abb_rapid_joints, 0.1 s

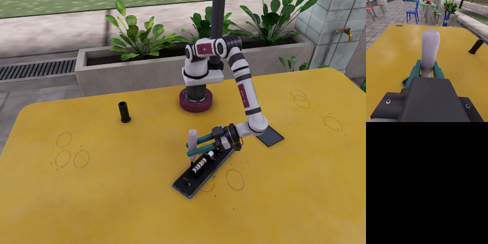R joints -12 55 80 -93 102 107, 445 -119 156, -10 -91 -41, -99 11 -1, 30. Camera 1053 -237 860, -73 11 -68, 18 98 -2
MoveAbsJ [-12.4,55.5,80.4,-92.5,102.3,106.7], vmax, fine, tool0;
g_MoveTo 29.5;

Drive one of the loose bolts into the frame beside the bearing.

MoveAbsJ [-12.4,55.5,80.7,-92.3,101.8,107.5], vmax, fine, tool0;
g_MoveTo 0.0;
